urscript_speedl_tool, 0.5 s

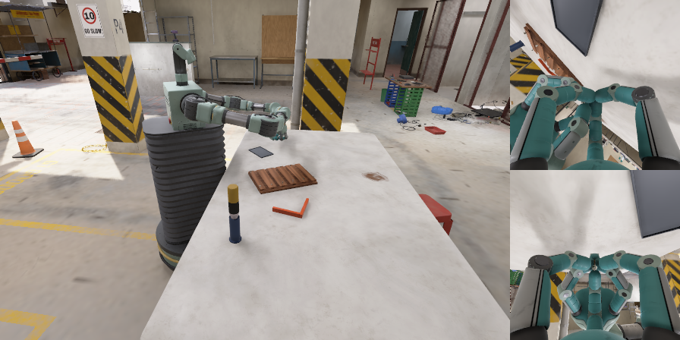R 145 618 1621, -4 82 57, -89 -29 35, 14, tips 0 -15 133, 13 7 133, -13 7 133. L 146 630 1623, 6 66 -75, -4 75 66, 0, tips 0 8 132, 7 -3 131, -7 -3 131. Base. Camera 702, 0 47 88, 100 0 0

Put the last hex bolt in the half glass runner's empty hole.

speedl(in_tool([0.000, 0.000, 0.000, 0.00, 0.00, 0.00]), a=5) # right
rq_move(255) # right
set_thumb([0.000, 0.013, -0.009]) # right
set_index([-0.019, -0.011, -0.012]) # right
set_middle([0.019, -0.011, -0.013]) # right
speedl(in_tool([0.000, 0.000, 0.000, 0.00, 0.00, 0.00]), a=5) # left
rq_move(255) # left
set_thumb([0.000, 0.000, 0.000]) # left
set_index([0.000, 0.000, 0.000]) # left
set_middle([0.000, 0.000, 0.000]) # left
set_base([0.000, 0.000, 0.000])
